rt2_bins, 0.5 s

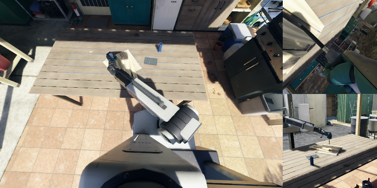R 687 448 174, 92 -37 -14, 35 92 -18, 0, tips 35 65 102, 19 32 74, 5 28 74, -8 26 69, -20 27 70. Base. Camera 10 175 884, 36 1 -93, 3 -100 0

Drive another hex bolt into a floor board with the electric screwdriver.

0 128 128 124 128 128 128 255 128 128 128 128 128 128 128 128 128 128 128 128 128 128 128 128 128 128
